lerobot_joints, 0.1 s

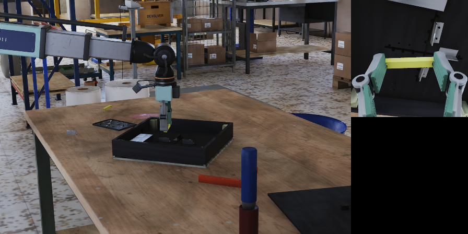R joints 20 82 113 110 0 -82 10, 684 -234 91, 0 1 -100, 51 86 1, 63. Torso joints 685. Base. Camera 32 -1948 583, 36 90 -25, 93 -38 -2
{"j1.pos": 20.2, "j2.pos": 81.9, "j3.pos": 113.2, "j4.pos": 110.3, "j5.pos": -0.1, "j6.pos": -82.2, "j7.pos": 10.1, "grip.pos": 65, "t1.pos": 685.0, "forward.pos": 0.0, "left.pos": 0.0, "turn_left.pos": 0.0}

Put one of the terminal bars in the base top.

{"j1.pos": 24.0, "j2.pos": 82.1, "j3.pos": 140.2, "j4.pos": 137.4, "j5.pos": -0.5, "j6.pos": -82.1, "j7.pos": 12.9, "grip.pos": 55, "t1.pos": 685.0, "forward.pos": 0.0, "left.pos": 0.0, "turn_left.pos": 0.0}
